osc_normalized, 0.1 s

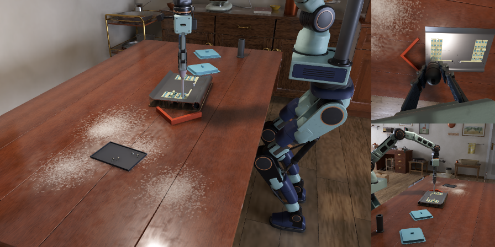R 496 358 182, 1 0 -100, 39 -92 0, 36. Base. Camera 100 1425 554, 29 -82 -49, -94 -34 0

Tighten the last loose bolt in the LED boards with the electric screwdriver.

[0.000, 0.000, -0.003, 0.000, 0.000, 0.000, 1.00, 0.000, 0.000, 0.000]
